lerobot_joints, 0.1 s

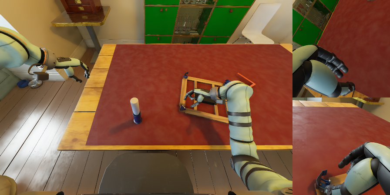R joints 19 29 12 111 106 -113 35, 443 -237 73, -25 44 -86, 87 49 0, 24, tips 13 14 104, 13 65 105, 5 36 62. L joints 59 95 -38 123 111 -64 30, 471 273 232, 0 0 -100, -82 57 0, 19, tips 13 -23 105, 18 -55 105, 4 -56 105. Torso joints 194. Base. Head 0 46. Camera 168 0 540, 55 0 -84, 0 -100 0
{"right_j1.pos": 19.3, "right_j2.pos": 28.5, "right_j3.pos": 12.5, "right_j4.pos": 111.3, "right_j5.pos": 105.9, "right_j6.pos": -112.8, "right_j7.pos": 35.3, "right_grip.pos": 30, "right_thumb_x.pos": 12.7, "right_thumb_y.pos": 13.6, "right_thumb_z.pos": 104.4, "right_index_x.pos": 12.8, "right_index_y.pos": 65.0, "right_index_z.pos": 105.0, "right_middle_x.pos": 4.9, "right_middle_y.pos": 36.4, "right_middle_z.pos": 62.0, "left_j1.pos": 58.7, "left_j2.pos": 95.3, "left_j3.pos": -38.5, "left_j4.pos": 122.5, "left_j5.pos": 110.6, "left_j6.pos": -64.1, "left_j7.pos": 30.3, "left_grip.pos": 24, "left_thumb_x.pos": 13.0, "left_thumb_y.pos": -23.4, "left_thumb_z.pos": 104.5, "left_index_x.pos": 18.1, "left_index_y.pos": -55.4, "left_index_z.pos": 105.3, "left_middle_x.pos": 3.5, "left_middle_y.pos": -55.5, "left_middle_z.pos": 104.9, "t1.pos": 193.7, "forward.pos": 0.0, "left.pos": 0.0, "turn_left.pos": 0.0, "pan.pos": -0.1, "tilt.pos": 46.0}

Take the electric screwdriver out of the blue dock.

{"right_j1.pos": 20.5, "right_j2.pos": 29.7, "right_j3.pos": 12.8, "right_j4.pos": 111.7, "right_j5.pos": 107.7, "right_j6.pos": -114.0, "right_j7.pos": 37.6, "right_grip.pos": 30, "right_thumb_x.pos": 12.6, "right_thumb_y.pos": 13.3, "right_thumb_z.pos": 104.5, "right_index_x.pos": 12.8, "right_index_y.pos": 64.8, "right_index_z.pos": 105.0, "right_middle_x.pos": 4.9, "right_middle_y.pos": 36.4, "right_middle_z.pos": 62.1, "left_j1.pos": 58.8, "left_j2.pos": 95.3, "left_j3.pos": -38.5, "left_j4.pos": 122.5, "left_j5.pos": 110.7, "left_j6.pos": -64.2, "left_j7.pos": 30.4, "left_grip.pos": 24, "left_thumb_x.pos": 13.0, "left_thumb_y.pos": -23.7, "left_thumb_z.pos": 104.5, "left_index_x.pos": 18.1, "left_index_y.pos": -55.5, "left_index_z.pos": 105.3, "left_middle_x.pos": 3.5, "left_middle_y.pos": -55.5, "left_middle_z.pos": 104.8, "t1.pos": 193.2, "forward.pos": 0.0, "left.pos": 0.0, "turn_left.pos": 0.0, "pan.pos": -0.3, "tilt.pos": 45.9}
